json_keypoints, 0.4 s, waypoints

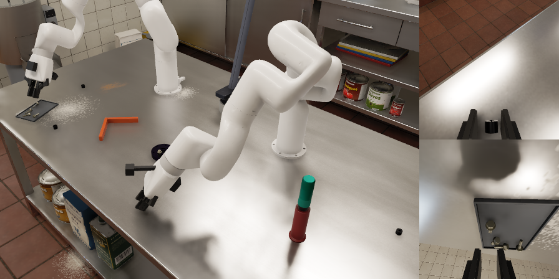R 541 -623 70, 55 16 -82, -35 94 -5, 19. L 610 180 37, 45 -38 -81, -64 -77 0, 28. Camera 1080 887 861, -59 -55 -59, -68 73 0
{"right": {"points": [475.3, -642.2, 168.5, 548.1, -641.3, 71.2, 534.8, -605.1, 69.2]}, "left": {"points": [556.6, 225.2, 134.3, 594.8, 161.4, 37.1, 625.5, 198.1, 36.9]}}

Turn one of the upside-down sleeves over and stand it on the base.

{"right": {"points": [475.5, -642.0, 168.5, 548.2, -641.1, 71.1, 534.9, -604.9, 69.2]}, "left": {"points": [526.8, 250.6, 95.6, 589.2, 167.6, 30.9, 619.8, 204.4, 30.9]}}
